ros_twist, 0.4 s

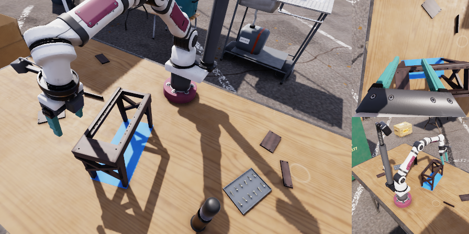R 512 -82 231, 5 -31 -95, -99 -11 -2, 62. Camera 645 293 619, -59 -28 -76, -49 87 7

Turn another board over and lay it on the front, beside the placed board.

twist: {linear: {x: -0.054, y: -0.223, z: -0.024}, angular: {x: -0.61, y: 0.02, z: -0.29}}
gripper: {position: 0.062}
